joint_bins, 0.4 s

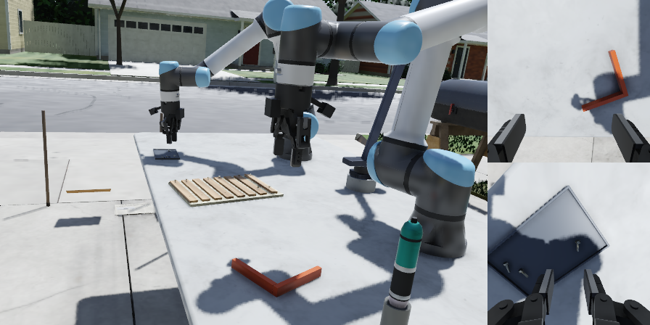R joints -20 18 112 127 93 -160, 588 -481 73, -8 -4 -100, -64 -76 8, 32. L joints -16 -11 117 106 90 -15, 480 399 231, 0 0 -100, -1 100 0, 85. Camera 846 1185 443, -31 -91 -26, -95 31 7

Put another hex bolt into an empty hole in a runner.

115 139 130 147 118 107 96 128 128 128 128 128 128 255
